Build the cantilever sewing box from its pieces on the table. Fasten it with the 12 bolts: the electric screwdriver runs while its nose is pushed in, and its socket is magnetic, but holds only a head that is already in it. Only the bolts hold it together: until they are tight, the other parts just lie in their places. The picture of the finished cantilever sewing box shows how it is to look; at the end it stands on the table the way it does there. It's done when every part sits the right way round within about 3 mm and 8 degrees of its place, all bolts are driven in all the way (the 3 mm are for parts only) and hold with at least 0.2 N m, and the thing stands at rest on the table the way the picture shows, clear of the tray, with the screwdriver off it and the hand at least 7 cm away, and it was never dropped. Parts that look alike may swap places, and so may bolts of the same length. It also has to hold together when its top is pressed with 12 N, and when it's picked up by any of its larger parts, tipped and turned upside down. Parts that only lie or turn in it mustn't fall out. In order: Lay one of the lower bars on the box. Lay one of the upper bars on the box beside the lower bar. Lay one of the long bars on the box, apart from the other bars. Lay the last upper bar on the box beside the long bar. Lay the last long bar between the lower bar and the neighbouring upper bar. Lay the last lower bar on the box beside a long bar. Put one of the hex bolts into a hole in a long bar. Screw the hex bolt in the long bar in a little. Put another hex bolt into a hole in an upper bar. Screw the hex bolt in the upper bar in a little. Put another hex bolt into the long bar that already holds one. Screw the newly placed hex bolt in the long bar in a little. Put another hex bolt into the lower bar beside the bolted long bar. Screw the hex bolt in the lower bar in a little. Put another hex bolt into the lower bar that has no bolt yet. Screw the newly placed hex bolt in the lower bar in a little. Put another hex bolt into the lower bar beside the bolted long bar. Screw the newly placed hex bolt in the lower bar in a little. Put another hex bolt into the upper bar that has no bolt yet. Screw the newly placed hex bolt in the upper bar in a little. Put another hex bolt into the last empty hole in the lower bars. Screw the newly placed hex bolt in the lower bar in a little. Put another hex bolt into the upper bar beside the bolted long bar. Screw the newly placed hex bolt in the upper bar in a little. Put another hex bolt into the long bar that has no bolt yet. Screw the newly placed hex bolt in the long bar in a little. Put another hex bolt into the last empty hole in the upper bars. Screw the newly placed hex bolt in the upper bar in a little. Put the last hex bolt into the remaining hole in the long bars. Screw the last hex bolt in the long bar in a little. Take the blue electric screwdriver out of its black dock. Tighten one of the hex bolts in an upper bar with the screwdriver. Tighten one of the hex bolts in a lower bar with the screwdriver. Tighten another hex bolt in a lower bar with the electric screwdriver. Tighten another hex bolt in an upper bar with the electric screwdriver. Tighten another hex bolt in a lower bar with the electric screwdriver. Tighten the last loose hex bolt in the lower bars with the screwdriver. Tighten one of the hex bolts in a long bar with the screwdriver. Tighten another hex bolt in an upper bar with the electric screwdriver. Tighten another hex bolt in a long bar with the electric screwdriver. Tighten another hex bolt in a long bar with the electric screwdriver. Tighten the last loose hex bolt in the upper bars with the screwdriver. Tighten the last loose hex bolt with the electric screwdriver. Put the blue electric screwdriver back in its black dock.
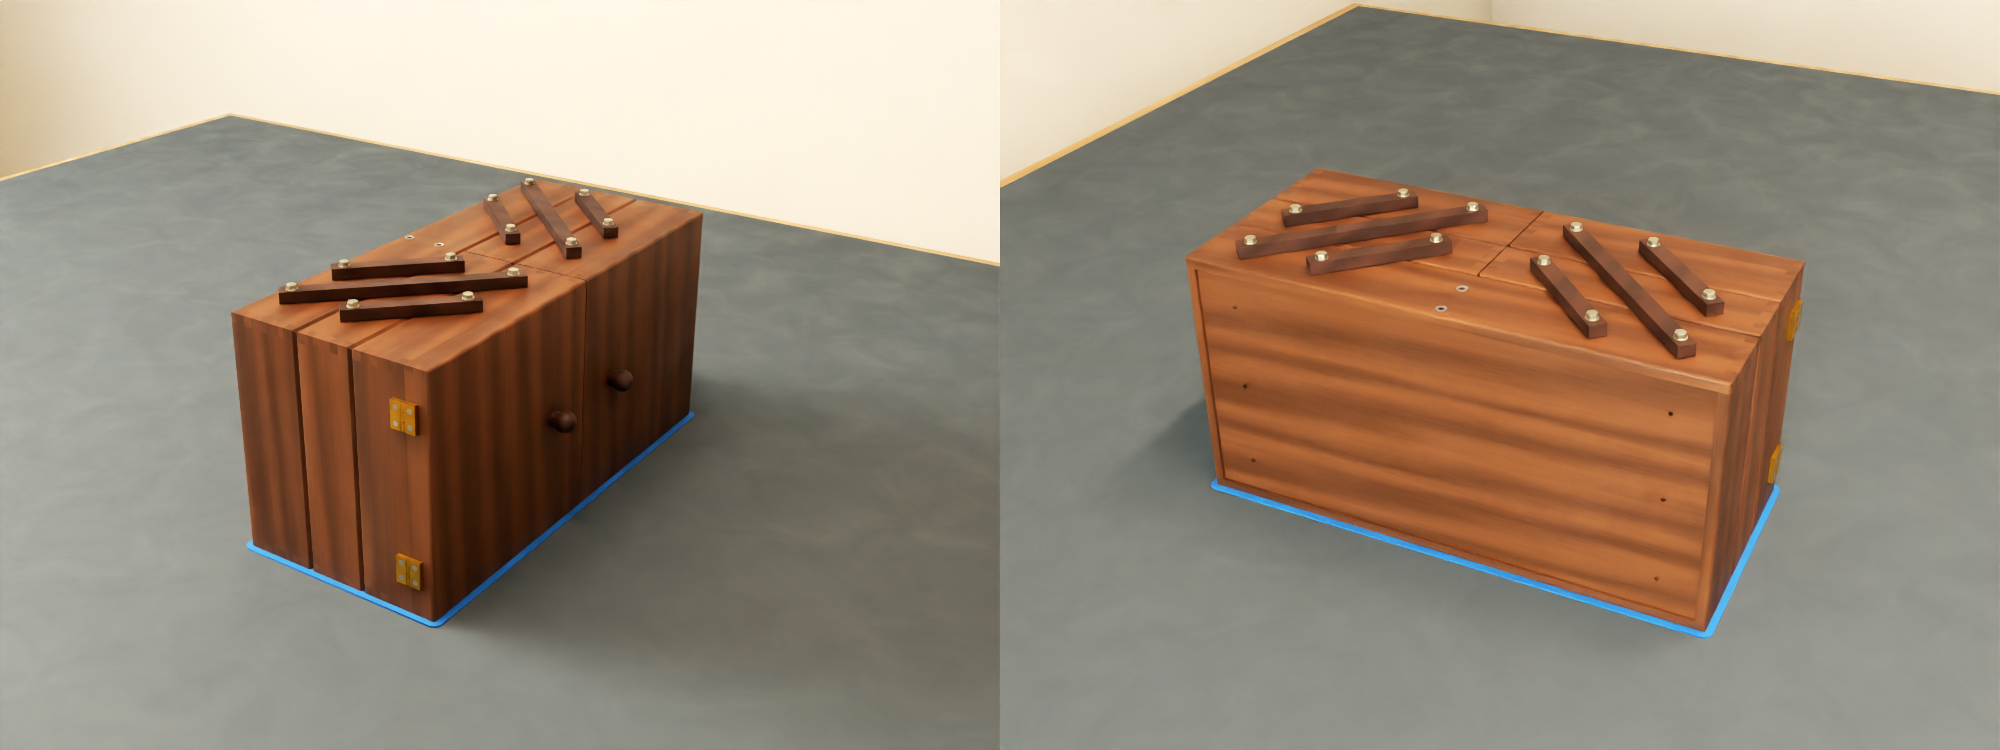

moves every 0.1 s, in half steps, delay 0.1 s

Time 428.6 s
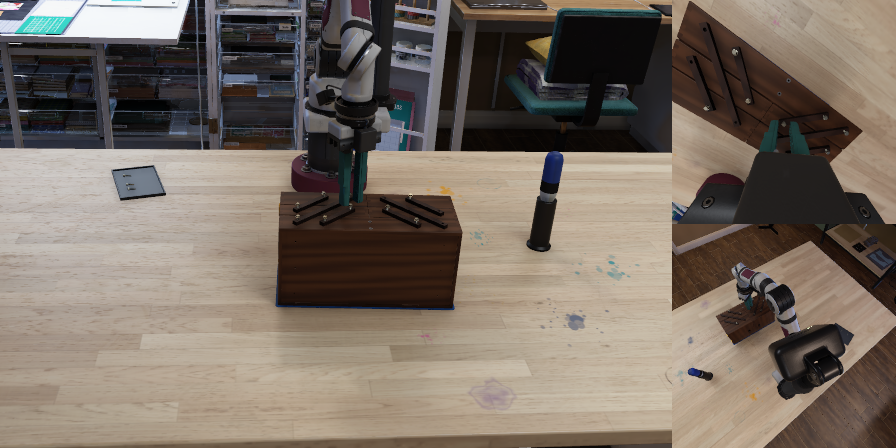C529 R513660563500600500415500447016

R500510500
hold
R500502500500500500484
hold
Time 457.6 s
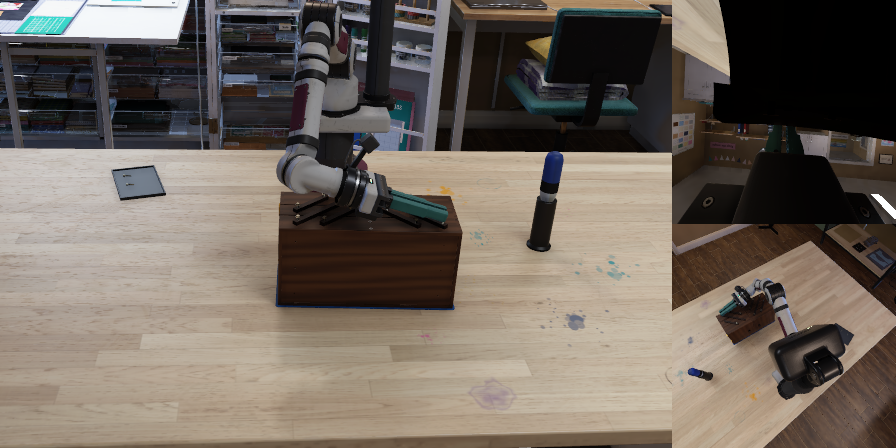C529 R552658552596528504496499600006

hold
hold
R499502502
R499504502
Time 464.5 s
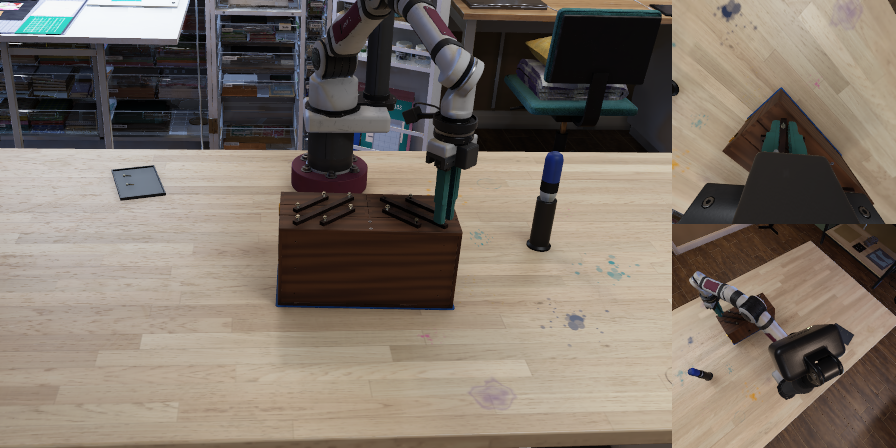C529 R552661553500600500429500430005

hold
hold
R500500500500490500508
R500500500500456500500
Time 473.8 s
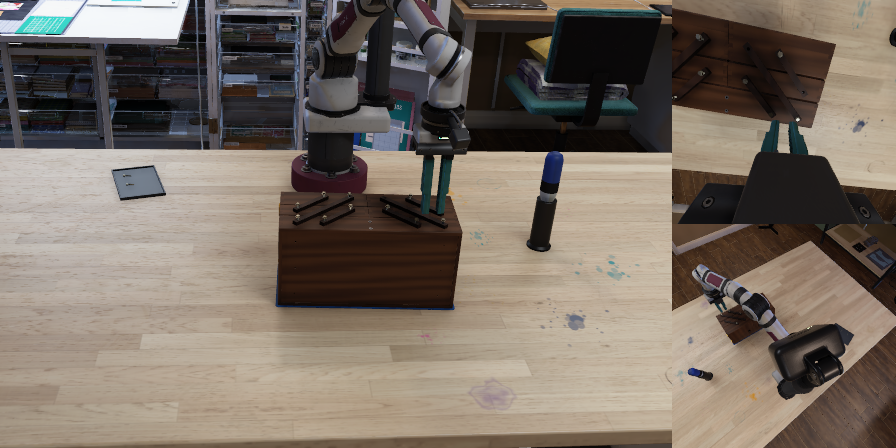C529 R542656549500600500600500509016

R399480481502518501496
R395484486503518503500
R393488491503520503500
R389494494501520503500
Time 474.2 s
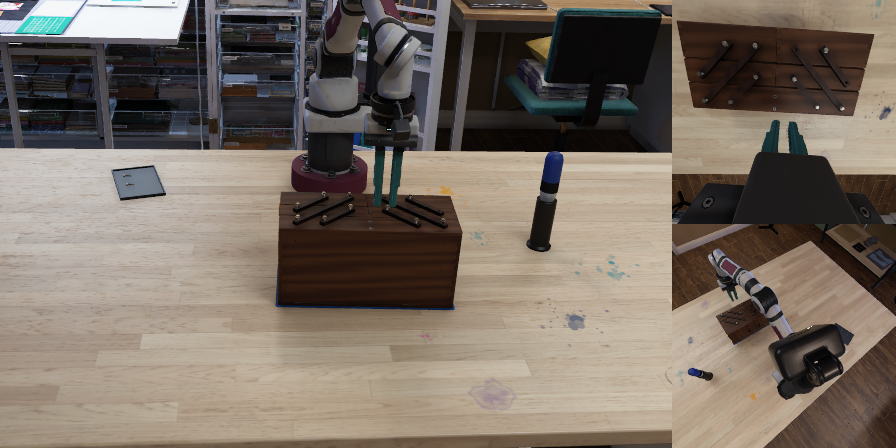C529 R520651546500600502600500496012

R389498501501520503500
R388502509501520503500
R389504513504520501500
R389506520504520501503
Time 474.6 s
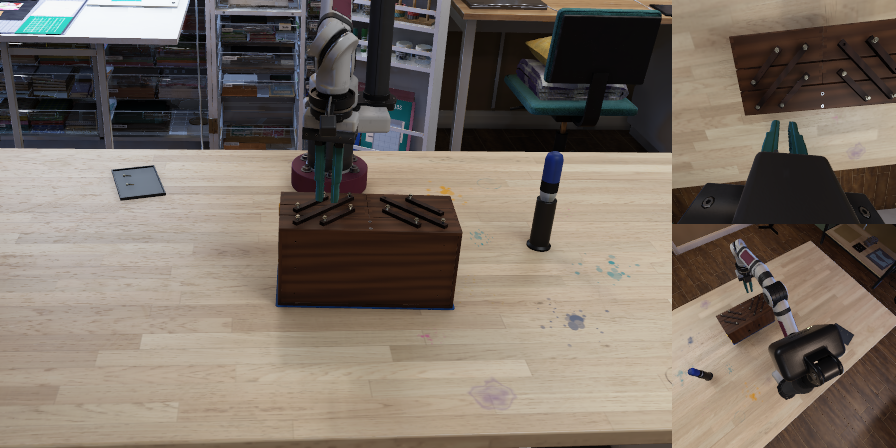C529 R497651546500600503598501481012

R391508525503520503500
R396512531501520503500
R396514535502518501496
R399518540504518501500
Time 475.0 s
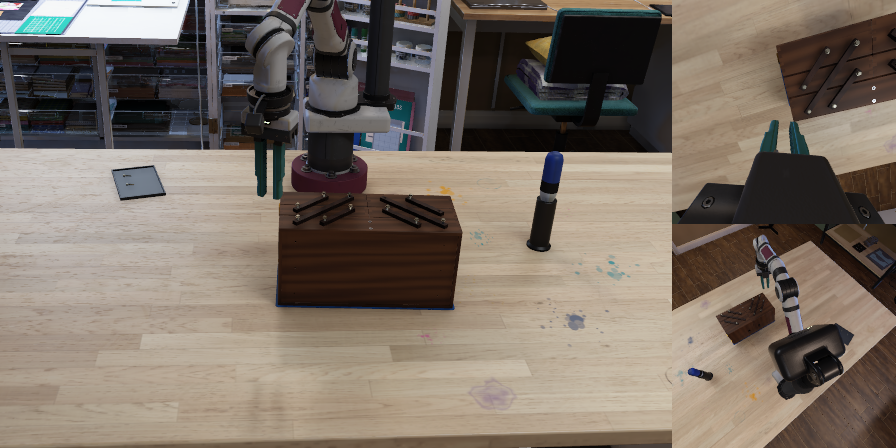C529 R477653551500600505595501469015

R404524542504520501500
R407528545502520501500
R410528551502520501500
R410530555503520503500
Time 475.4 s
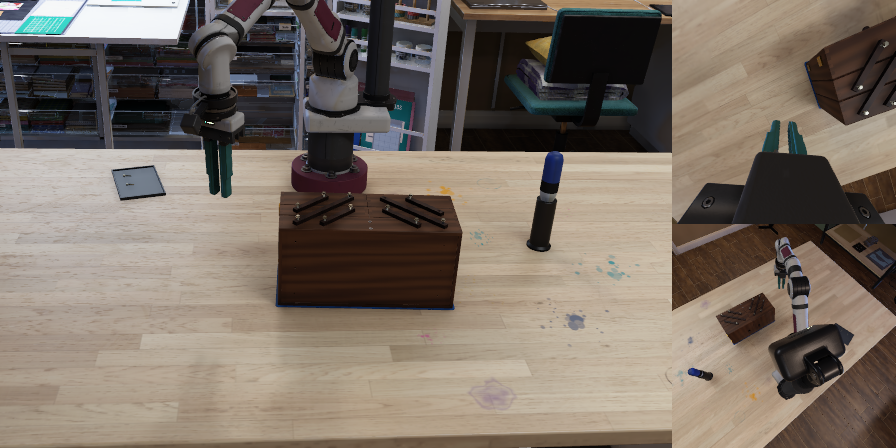C529 R453658561502600506589501454011

R413534558504520501500
R418534562502520501503
R421532567502518501500
R424532570502518501500
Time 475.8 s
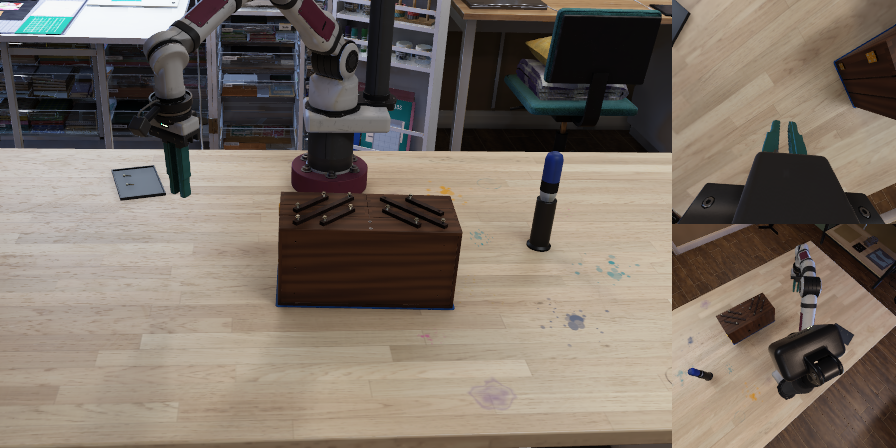C529 R437664572504600507582501443011

R428534572502520501496
R433536574502520501500
R438536580504520499500
R441536583504520499500
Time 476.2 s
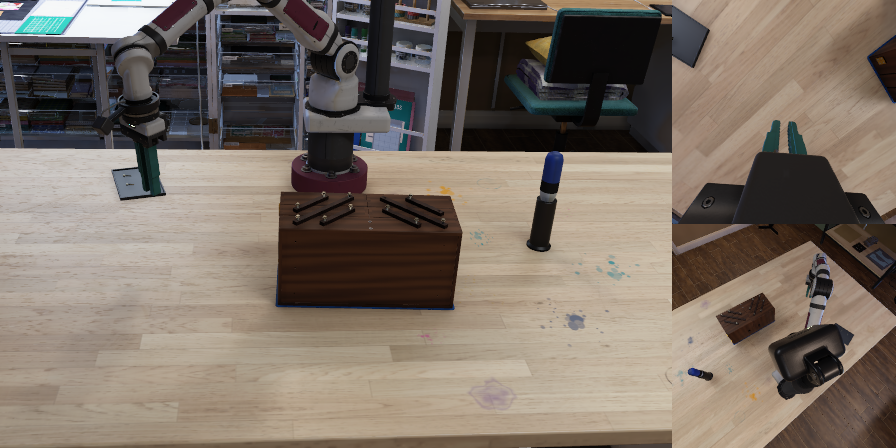C529 R420672590506600507572501430010

R444536586502520501500
R447536589502520501500
R452536593503520499500
R457534597503520499500
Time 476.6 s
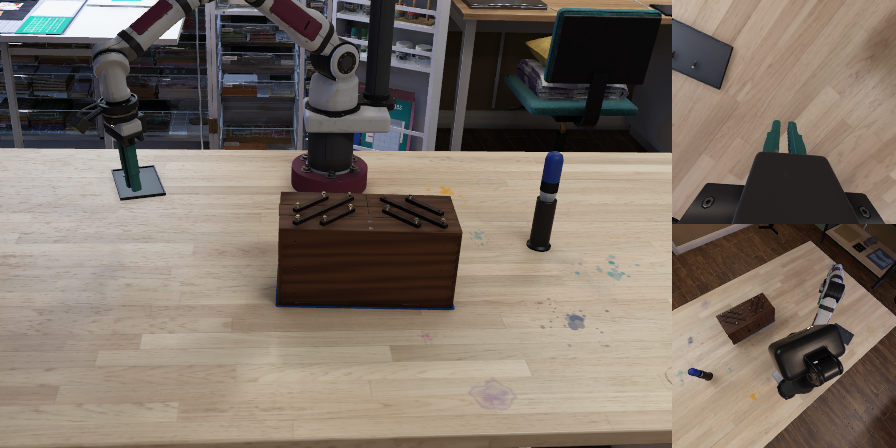C529 R408680609508599507561501420010

R462532599502520501500
R468532601502522501500
R474530601503522499500
R478526603503520499500
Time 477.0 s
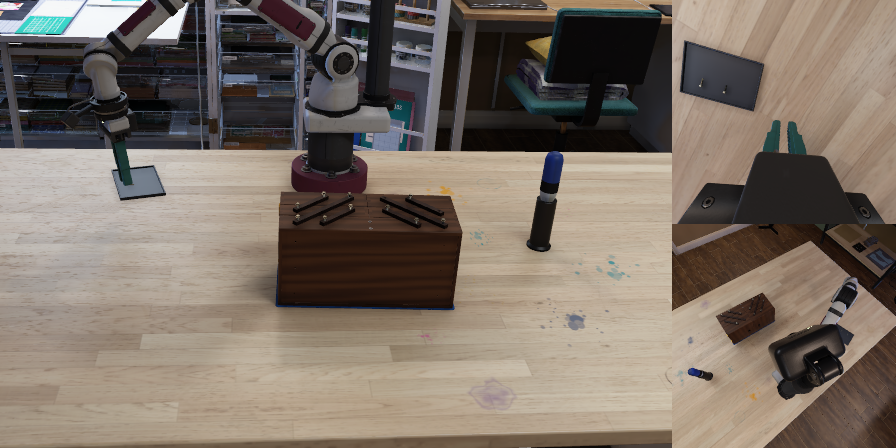C529 R401687630510599506547501412010

R483524602501520498500
R489524591501518498500
R493522574503514499500
R496518552503510499500
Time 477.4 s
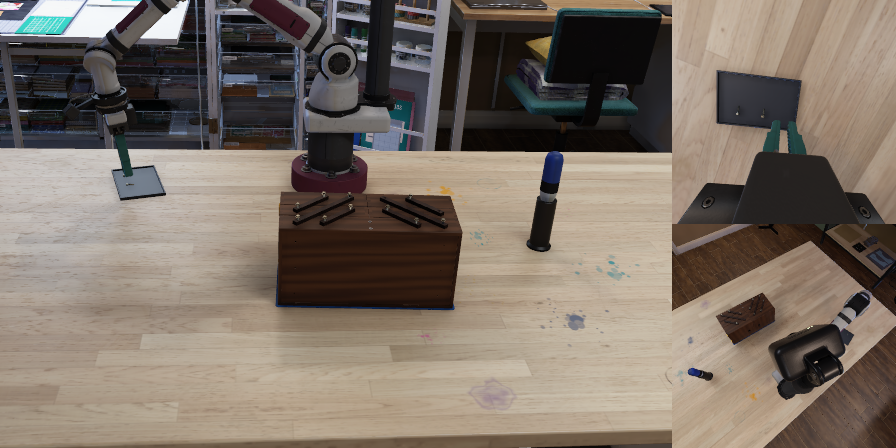C529 R398691648513599504536499407010

R500514530502506501500
R502510511
R501504503
hold
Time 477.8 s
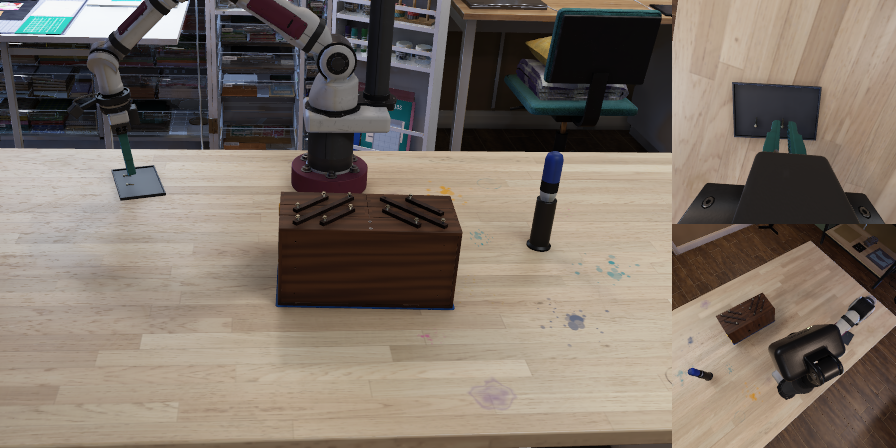C529 R397694656513599504531500405010

hold
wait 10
R498502499
R494506498
R490510499
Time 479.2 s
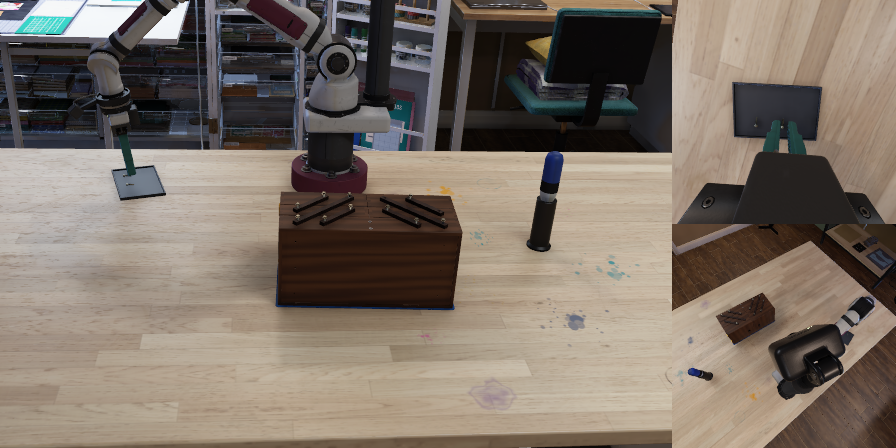C529 R397694656513599505531500405010

R486520497
R482526498
R486526497
R492520499
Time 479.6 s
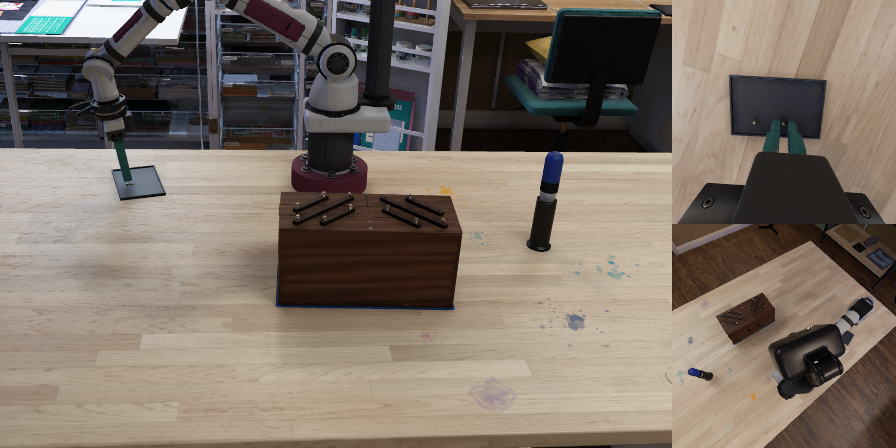C529 R394699655513599505531500405010

R494514498
R498510499
R500506500
R500504500
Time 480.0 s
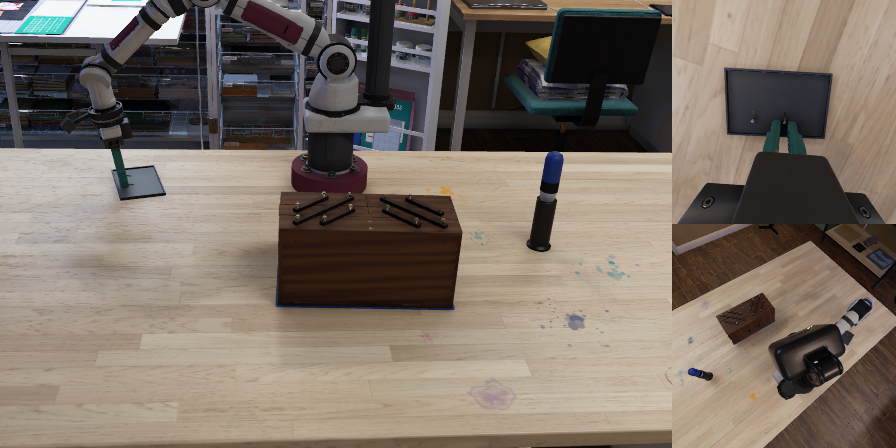C529 R393702655513599505531500405010

hold
R500502500500500500490
hold
hold
hold
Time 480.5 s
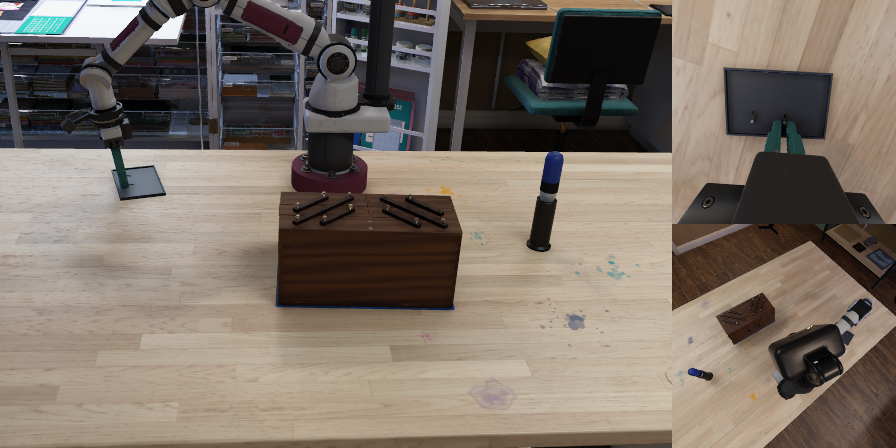C529 R393702655513599505531500405006

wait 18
R500498500
R500494500
R501486498
R504480495500498500500
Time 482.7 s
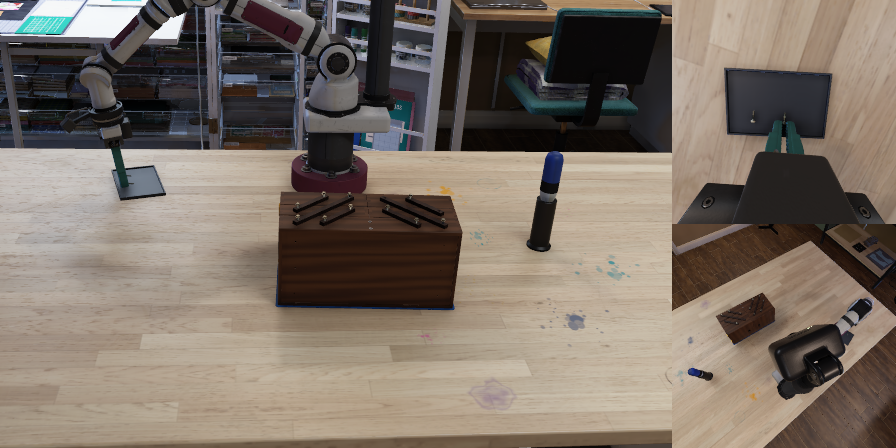C529 R393701655513599505531500405006

R507472487499494497500
R512466472496488494500
R521462452492482493500
R532462435488474492500
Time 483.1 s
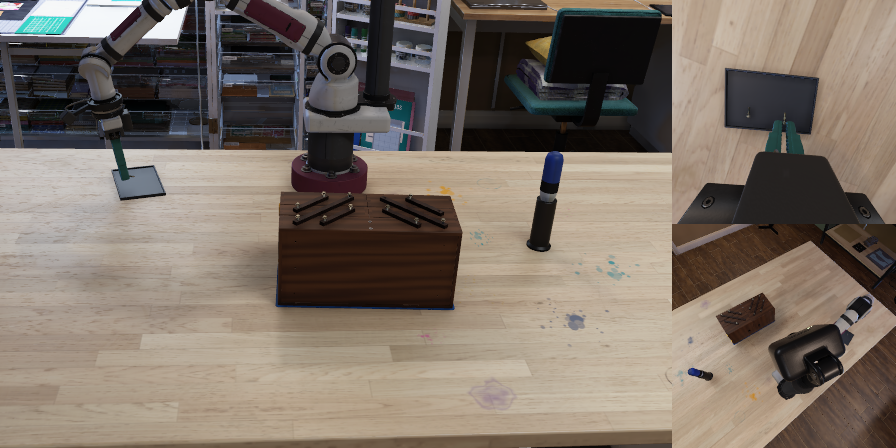C529 R396694649515599503539497408006

R543460422485466488500
R551458412481462487500
R553458411480462484500
R555456411480460484500
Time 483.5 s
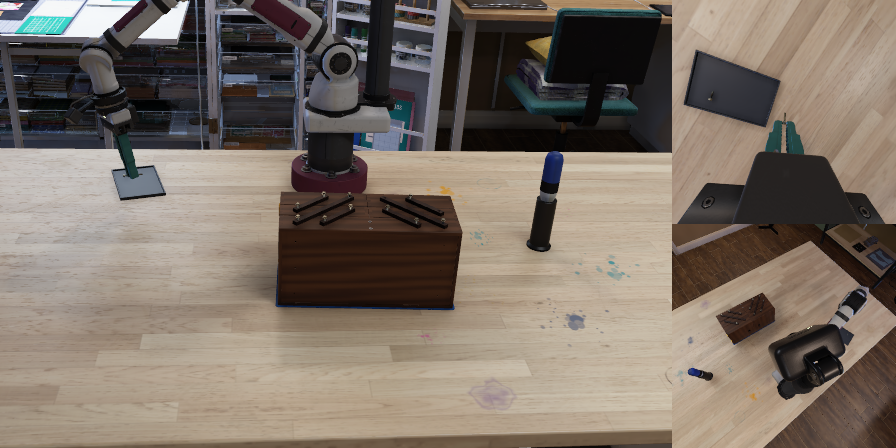C529 R406685631523597497561484422006

R559454413479460486500
R564454415479462486500
R569456414479462486500
R572456417478460486500
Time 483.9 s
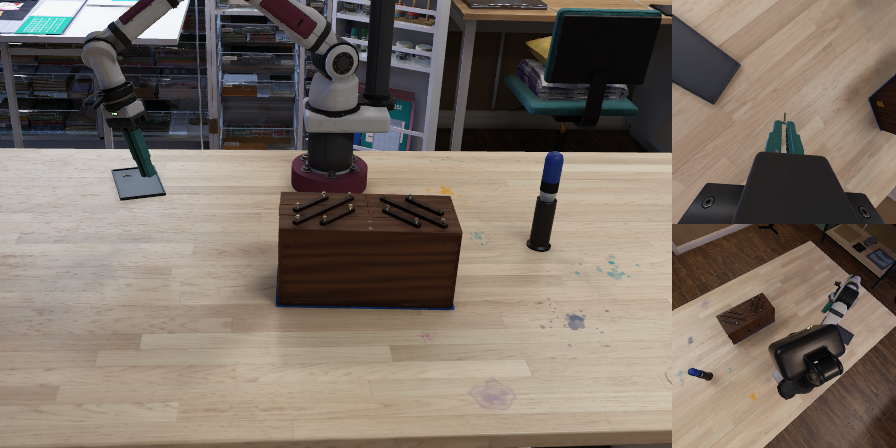C529 R419675613533594493578468446006

R573456420478460486500
R576456425478462486500
R579456426475462487500
R584456430473462486500
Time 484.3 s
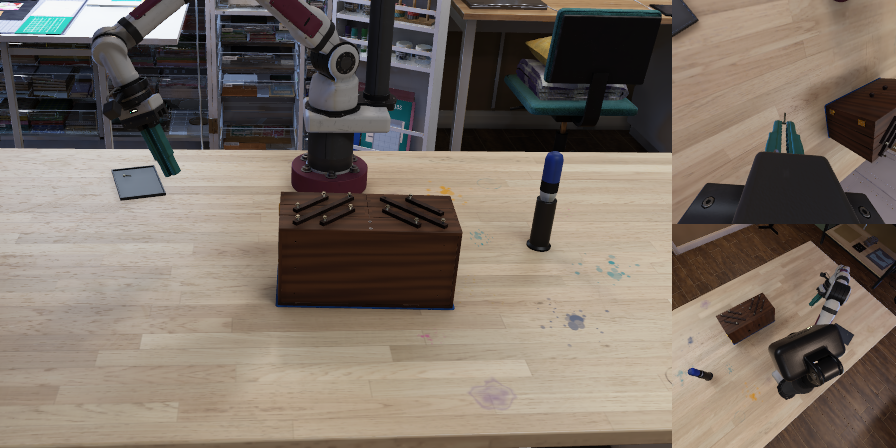C529 R435666597544589489586455476006

R587458434474460484500
R591462437474460484500
R592464437474462484500
R596466441472462484500
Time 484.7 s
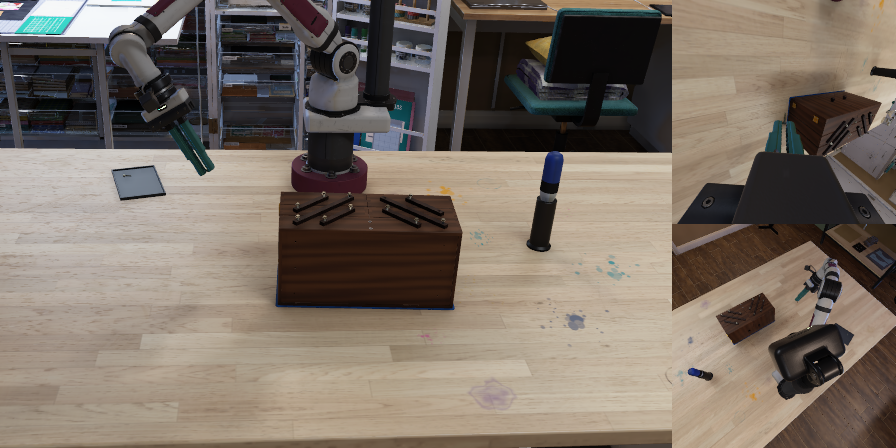C529 R452659585554583488584446506006

R599468444470462483500
R599470448469464485500
R602472452469464485500
R605474457468464482500
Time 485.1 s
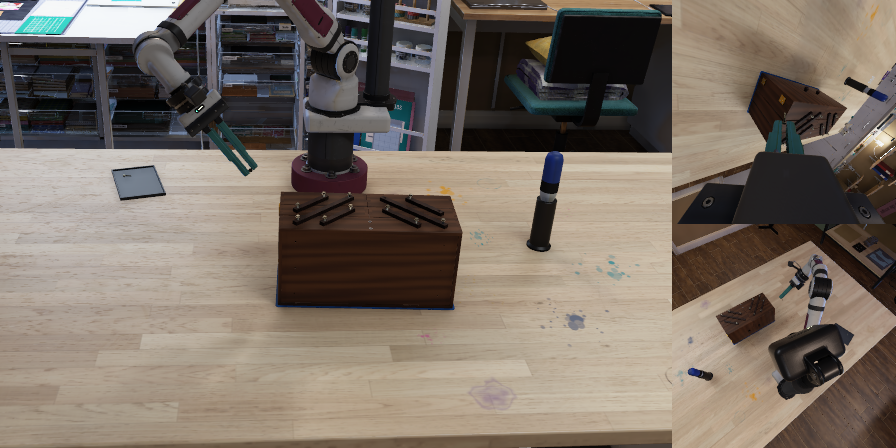C529 R475652572567574489570443543006

R605478461466464482500
R606482464466464482500
R610486467467464480500
R610492471465466479500
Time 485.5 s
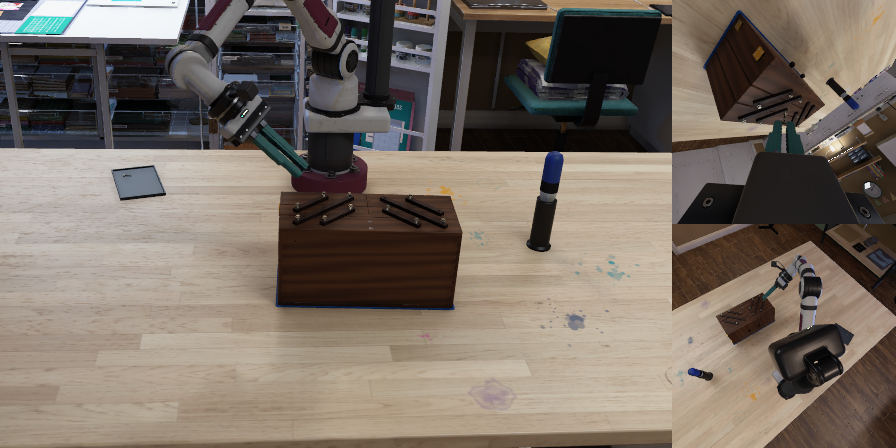C529 R498648565578562493547449572006

R611496480463468478500
R612500485463470478500
R612504489463470478500
R608506494463470478500
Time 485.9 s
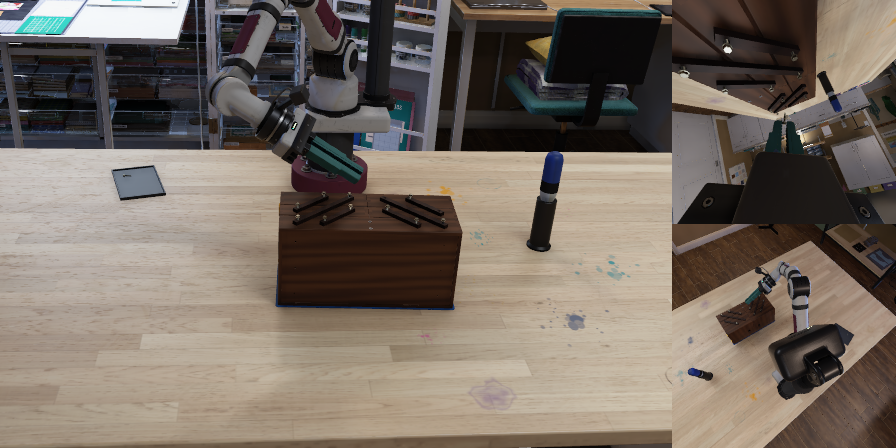C529 R522647561588548498521466592006

R606514500462472476500
R601520502464476476500
R593528506467480480500
R580532509473484482500
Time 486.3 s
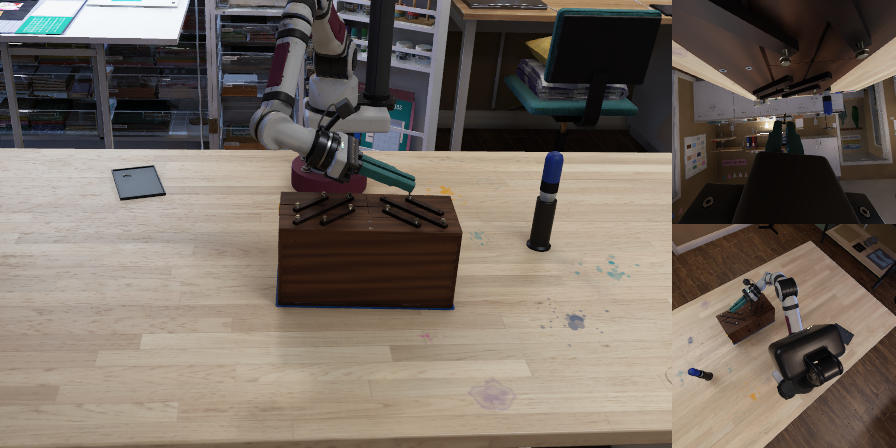C529 R544651562594534505499489599006

R554530509481490487500
R531524507487494493500
R514516503
R504510501
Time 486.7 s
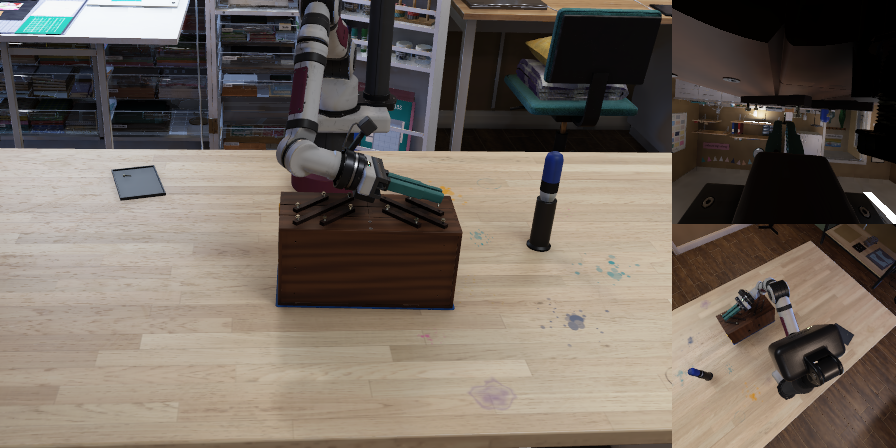C529 R552656564596529507493499600006

hold
hold
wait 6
R500502500
R502504501
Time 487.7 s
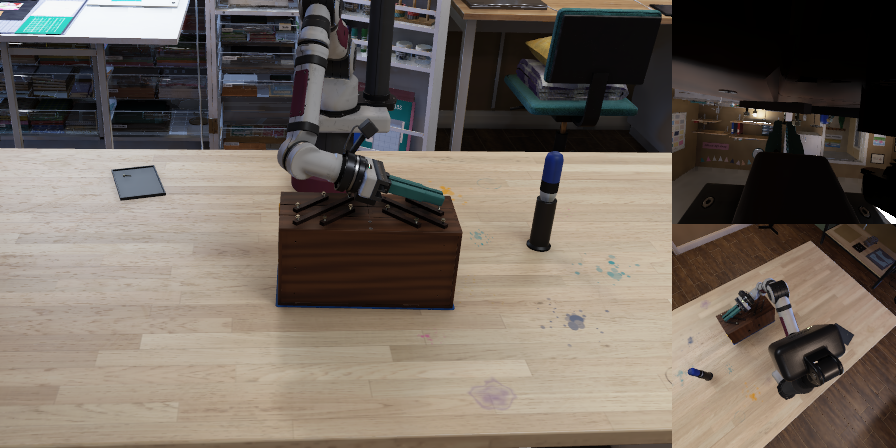C529 R552657564596529507493499600006

R502504501
R500504500
R500504500
R500506500
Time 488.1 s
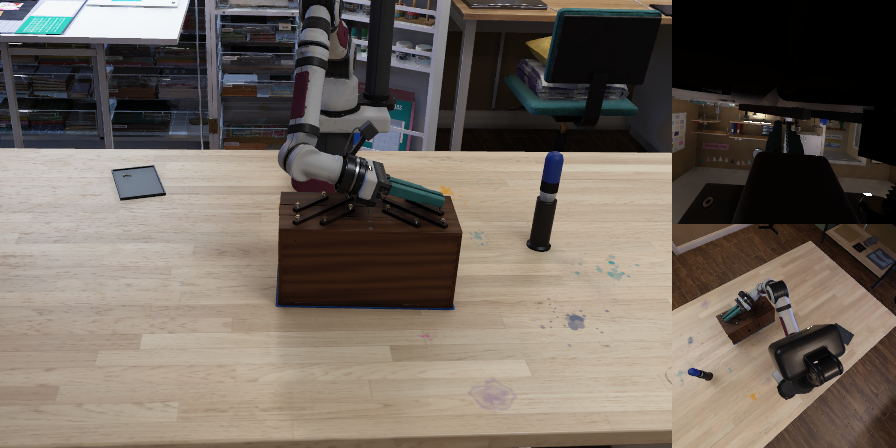C529 R552658564596529507493499600006

hold
hold
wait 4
R500504500
R500506500
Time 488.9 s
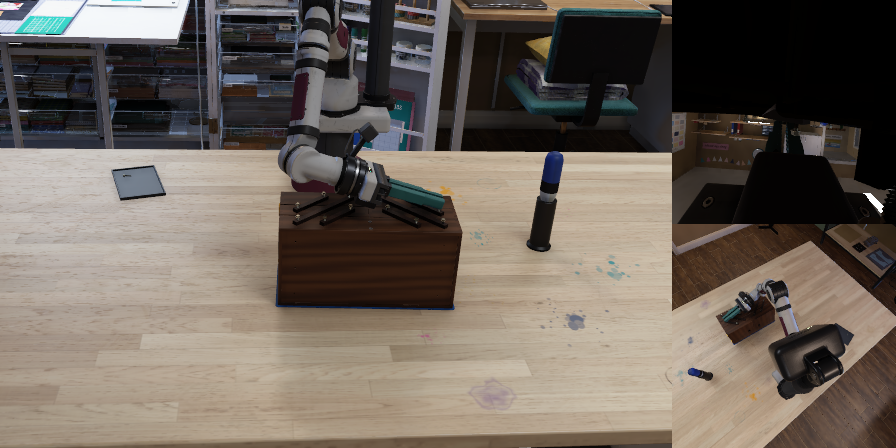C529 R552658564595529507493499600006

hold
R500504500500500500500
hold
hold
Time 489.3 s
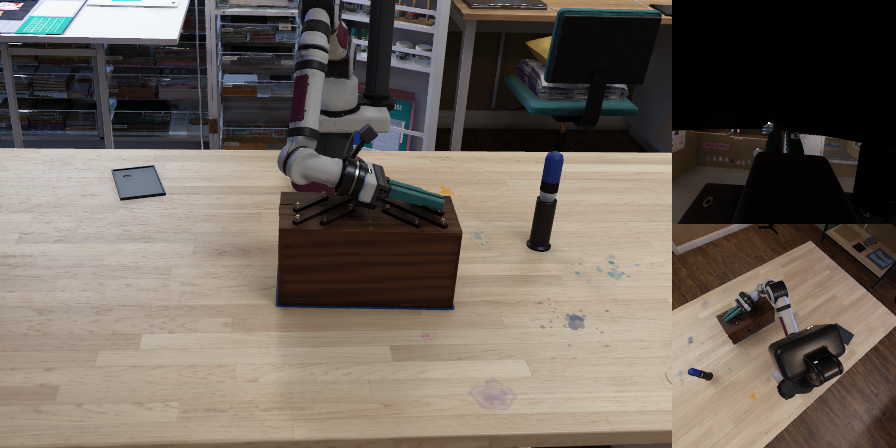C529 R552659564596528507493499600006

hold
R499504502
hold
hold
R499500502
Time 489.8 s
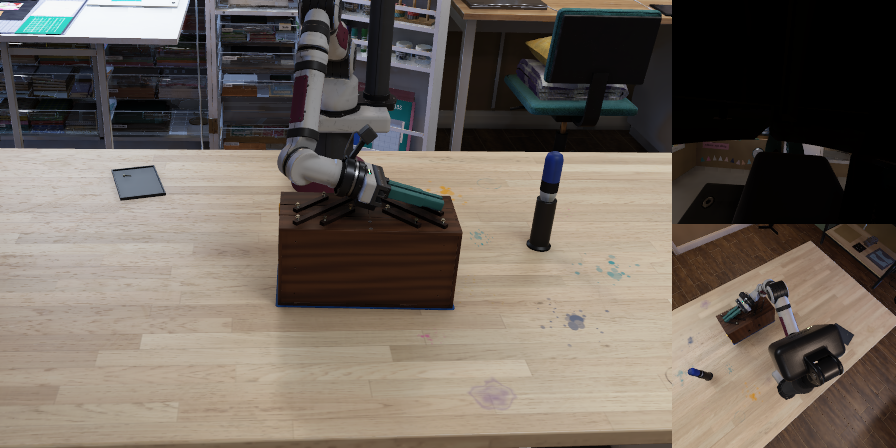C529 R552659564596528507493499600006

hold
hold
hold
hold
R500502500
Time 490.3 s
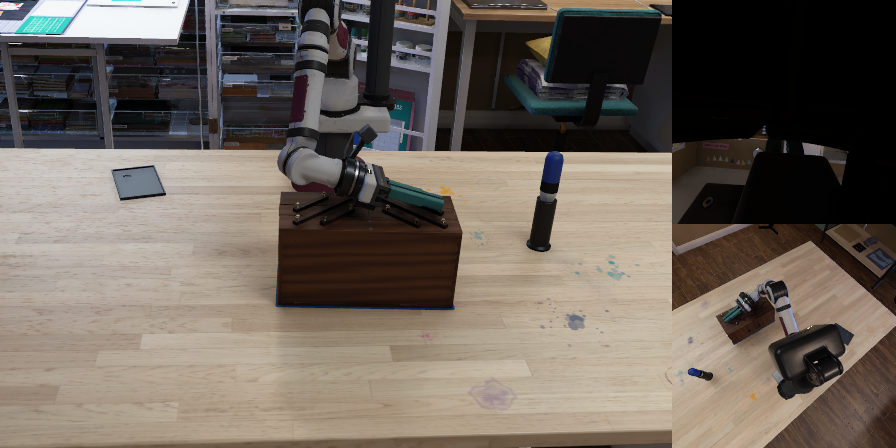C529 R552659564596528507493499600006

R500506500
R500506500
hold
hold
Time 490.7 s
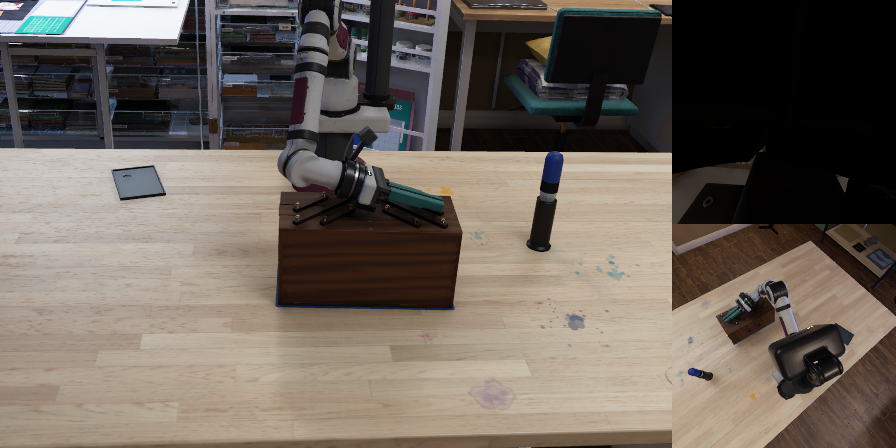C529 R552660564596528507493499600006

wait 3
R500502500500500500514
R500502500500500500507
hold
hold
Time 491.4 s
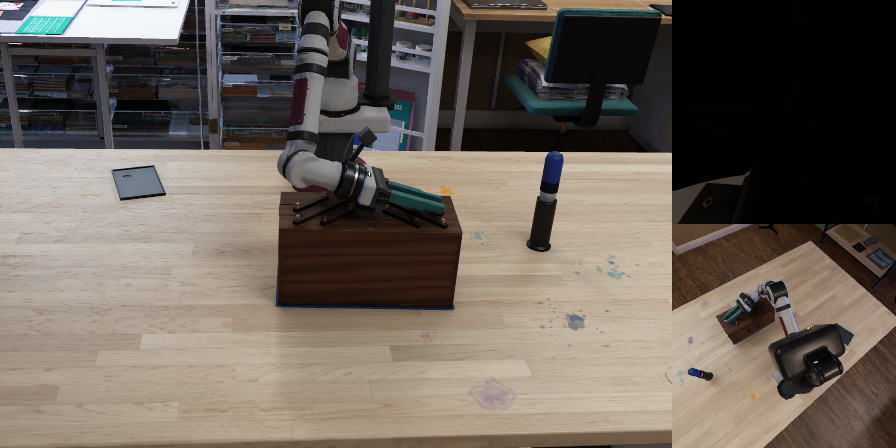C529 R552660564596528507493499600013

hold
R500496500499498502500
R500494500497496503500
R499492502492490506500
R499490502484482509503
